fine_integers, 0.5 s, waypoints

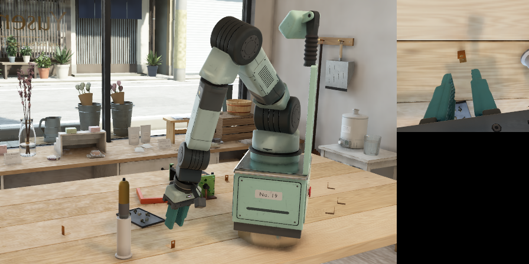R 251 191 82, 28 -18 -94, 55 84 0, 26. Camera -154 1513 623, 25 -95 -20, -97 -26 3
25133,19095,8167,8010,26965,-1416,2607

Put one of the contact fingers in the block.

24244,19757,4413,8047,26863,-1422,2607
